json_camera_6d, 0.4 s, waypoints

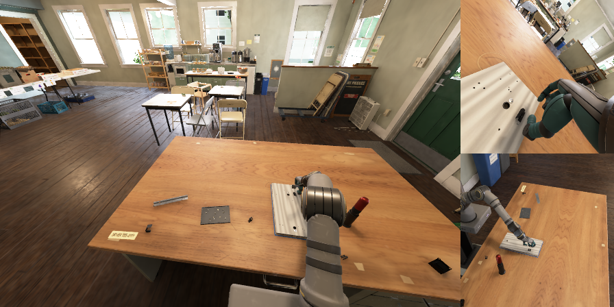R 370 199 854, 1 80 60, 13 -60 79, 19, tips 13 17 91, 14 61 92, 6 36 62. Base. Camera 732, 0 -80 -59
{"arm": {"position": [0.370, 0.199, 0.854], "rotation": [-0.992, -0.071, 0.109, 0.130, -0.600, 0.790], "gripper": 0.019, "thumb": [0.013, 0.017, 0.091], "index": [0.014, 0.061, 0.092], "middle": [0.006, 0.036, 0.062]}, "base": [0.000, 0.000, 0.000]}

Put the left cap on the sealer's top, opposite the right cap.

{"arm": {"position": [0.307, 0.216, 0.815], "rotation": [-0.953, -0.260, -0.154, -0.022, -0.449, 0.893], "gripper": 0.020, "thumb": [0.013, 0.018, 0.091], "index": [0.014, 0.061, 0.092], "middle": [0.006, 0.036, 0.062]}, "base": [0.000, 0.000, 0.000]}
